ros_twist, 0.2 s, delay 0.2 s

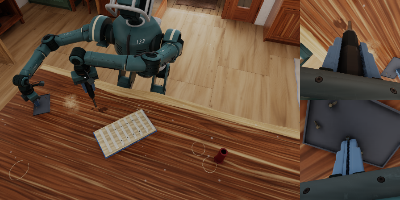R 464 -509 15, 0 -1 -100, 36 93 -1, 2. L 429 -98 270, 0 -1 -100, 65 -76 0, 28. Base. Camera 978 407 1072, -57 -20 -80, -32 95 -1

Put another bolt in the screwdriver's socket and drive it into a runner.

right_twist: {linear: {x: -0.002, y: 0.031, z: 0.081}, angular: {x: 0.09, y: -0.01, z: -0.05}}
right_gripper: {position: 0.000}
left_twist: {linear: {x: 0.000, y: 0.000, z: 0.000}, angular: {x: 0.00, y: 0.00, z: 0.00}}
left_gripper: {position: 0.000}
cmd_vel: {linear: {x: 0.000, y: 0.000}, angular: {z: 0.00}}
